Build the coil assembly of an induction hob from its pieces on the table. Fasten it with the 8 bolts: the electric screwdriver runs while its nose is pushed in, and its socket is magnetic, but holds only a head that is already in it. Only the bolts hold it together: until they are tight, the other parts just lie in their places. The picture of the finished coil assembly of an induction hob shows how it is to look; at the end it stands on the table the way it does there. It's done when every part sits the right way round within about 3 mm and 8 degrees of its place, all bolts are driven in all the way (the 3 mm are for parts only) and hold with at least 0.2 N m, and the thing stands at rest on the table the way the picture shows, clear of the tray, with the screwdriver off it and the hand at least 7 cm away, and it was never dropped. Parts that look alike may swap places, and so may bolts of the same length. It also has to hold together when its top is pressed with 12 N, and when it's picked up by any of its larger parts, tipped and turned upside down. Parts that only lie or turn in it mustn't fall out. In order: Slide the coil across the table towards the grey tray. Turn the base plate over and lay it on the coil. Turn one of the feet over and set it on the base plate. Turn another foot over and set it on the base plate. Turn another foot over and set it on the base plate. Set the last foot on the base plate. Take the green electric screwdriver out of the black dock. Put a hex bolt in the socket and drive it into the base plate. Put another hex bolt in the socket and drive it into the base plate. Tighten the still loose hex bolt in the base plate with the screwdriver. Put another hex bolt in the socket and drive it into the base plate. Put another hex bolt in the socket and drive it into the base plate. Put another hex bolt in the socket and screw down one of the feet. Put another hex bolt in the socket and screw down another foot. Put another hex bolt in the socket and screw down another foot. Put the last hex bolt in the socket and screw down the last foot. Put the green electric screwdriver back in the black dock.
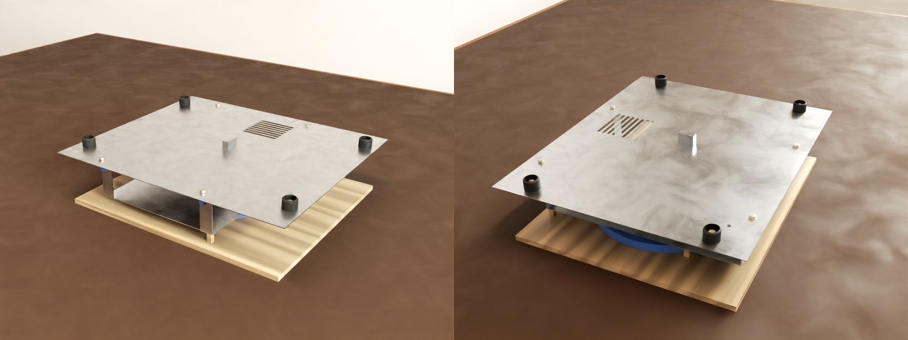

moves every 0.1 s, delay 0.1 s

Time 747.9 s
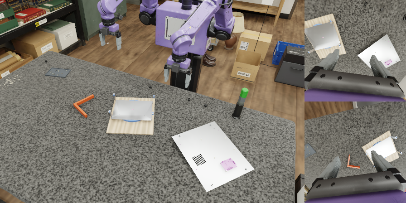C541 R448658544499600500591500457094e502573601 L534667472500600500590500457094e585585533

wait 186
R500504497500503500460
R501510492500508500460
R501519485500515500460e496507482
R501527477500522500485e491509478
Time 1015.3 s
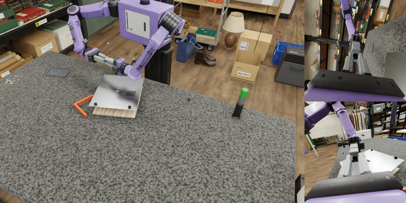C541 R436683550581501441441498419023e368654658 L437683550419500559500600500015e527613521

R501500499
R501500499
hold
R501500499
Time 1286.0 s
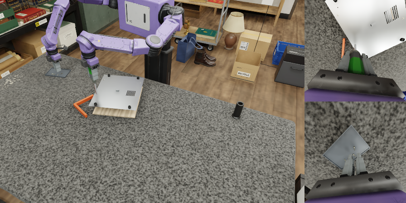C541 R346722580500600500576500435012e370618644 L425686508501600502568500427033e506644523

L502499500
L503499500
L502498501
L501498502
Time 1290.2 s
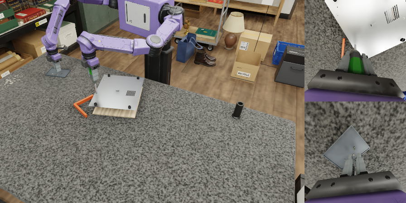C541 R346722581500600500576500435012e370618644 L426686508501600501568500427033e507644523

L501503500
hold
L501503501
hold
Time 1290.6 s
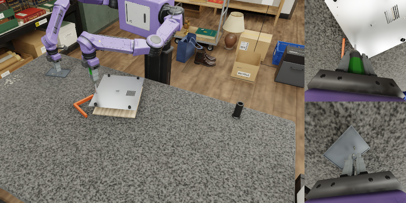C541 R346722581500600500576500435012e370618644 L426686508501600501568500427033e507644523

L500503500
L500503500
hold
L500504500
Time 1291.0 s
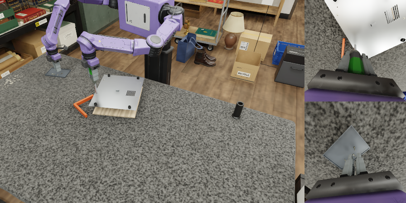C541 R346722581500600500576500435012e370618644 L426686508501600501568500427033e507644523

hold
hold
hold
hold
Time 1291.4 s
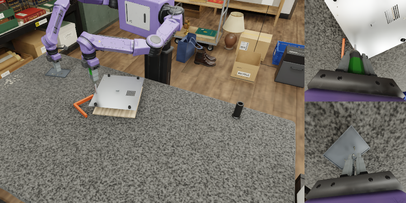C541 R346722581500600500576500435012e370618644 L426687508501600501568500427033e507644523

hold
hold
hold
L501504500
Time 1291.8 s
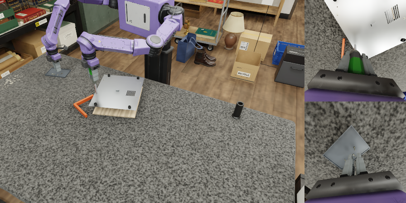C541 R346722581500600500576500435012e370618644 L426687508501600501568500427033e507644523

hold
hold
hold
hold
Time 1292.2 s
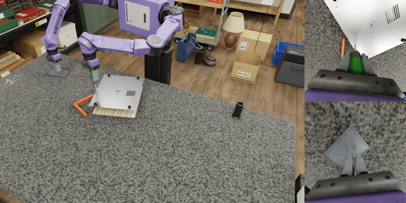C541 R346722581500600500576500435012e370618644 L426687508501600501568501427033e507644523

hold
L500503501
hold
L500503500
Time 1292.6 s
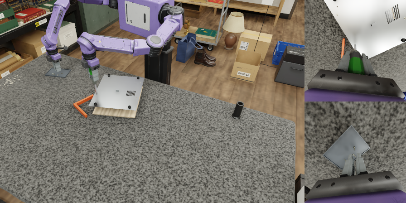C541 R346722581500600500576500435012e370618644 L426687508501600501568500427033e507644523

hold
L501504500
hold
hold
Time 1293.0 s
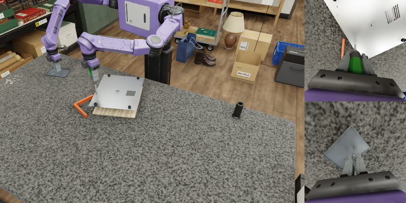C541 R346722581500600500576500435012e370618644 L426687508501600501568500427033e507644523

hold
hold
hold
L500504500
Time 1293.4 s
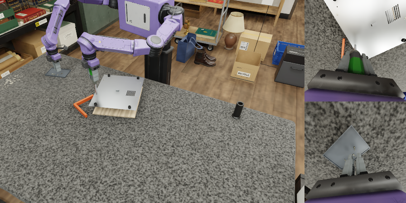C541 R346722581500600500576500435012e370618644 L426687508501600501569501427033e507645523

hold
hold
hold
hold
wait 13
